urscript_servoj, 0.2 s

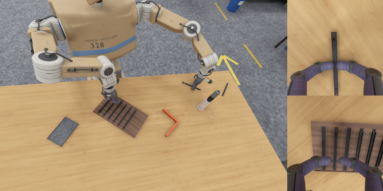R joints 107 8 -109 104 -70 10 155, 352 -102 835, 0 0 -100, 86 50 0, 13, tips 0 -15 130, 0 14 131. L joints 95 39 -128 44 -64 26 -132, 469 505 760, 0 0 -100, 60 -80 0, 4, tips 0 11 130, 0 -10 130. Torso joints 423. Base. Camera 756 -212 1637, -38 33 -86, 49 87 12
servoj([1.8707, 0.1414, -1.8968, 1.8186, -1.2254, 0.1770, 2.7100]) # right
rq_move(229) # right
set_thumb([0.000, -0.015, 0.130]) # right
set_index([0.000, 0.014, 0.131]) # right
servoj([1.6514, 0.6726, -2.2337, 0.7732, -1.1093, 0.4589, -2.2962]) # left
rq_move(246) # left
set_thumb([0.000, 0.011, 0.130]) # left
set_index([0.000, -0.010, 0.130]) # left
set_torso([0.423])
set_base([0.000, 0.000, 0.0000])

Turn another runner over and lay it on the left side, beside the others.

set_thumb([0.000, -0.015, 0.131]) # right
set_index([0.000, 0.015, 0.131]) # right
servoj([1.6496, 0.6723, -2.2335, 0.7725, -1.1080, 0.4587, -2.2956]) # left
rq_move(234) # left
set_thumb([0.000, 0.014, 0.130]) # left
set_index([0.000, -0.013, 0.130]) # left
